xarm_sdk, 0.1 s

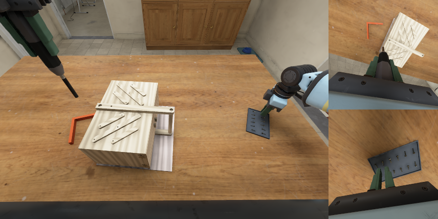R 575 -469 40, 0 0 -100, -85 53 1, 10. L 469 254 402, -1 0 -100, 10 -99 0, 29. Base. Camera 188 -1 549, 62 0 -78, -1 -100 0
right.set_servo_cartesian([574.5, -469.1, 40.3, 179.7, -0.1, -122.2])
right.set_gripper_position(77)
left.set_servo_cartesian([469.2, 254.3, 402.3, -179.9, 0.3, 6.0])
left.set_gripper_position(227)
base.move(0.0, 0.0, 0.0)

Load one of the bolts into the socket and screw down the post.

right.set_servo_cartesian([574.7, -467.9, 37.2, 179.8, -0.2, -122.2])
left.set_servo_cartesian([469.0, 254.4, 403.1, -179.9, 0.3, 6.0])
left.set_gripper_position(2)
